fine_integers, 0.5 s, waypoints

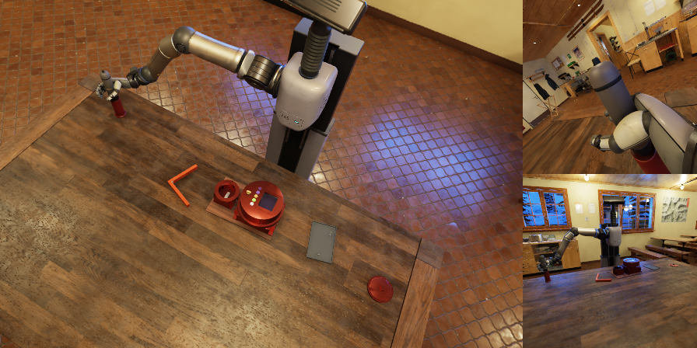R 308 -717 147, 98 1 -21, 0 -100 -4, 37, tips 13 14 105, 17 63 105, 4 63 105, -10 63 103. Base. Camera 906 183 1168, -50 -16 -85, -46 88 10
30834,-71748,14667,-24200,437,-19528,3663,1266,1376,10490,1733,6278,10488,376,6321,10483,-1027,6334,10255,0,0,0

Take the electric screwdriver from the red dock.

30837,-71723,14663,-24204,437,-19522,0,1471,4467,9623,1730,4728,10187,378,5432,10288,-1024,5613,10251,-12,-6,-6
